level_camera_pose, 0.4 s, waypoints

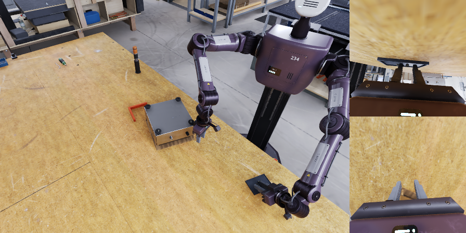R 144 910 759, 0 100 1, -62 1 -79, 34. L 414 970 511, -34 57 75, -91 -1 -41, 27. Base. Camera 1748, 0 70 71, 100 0 0
R536727440500600501438501421034 L604743378466557575409499459027 B500500500

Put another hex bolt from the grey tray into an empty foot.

R536728440500600501438501421034 L604743378466557575409500459018 B500501500
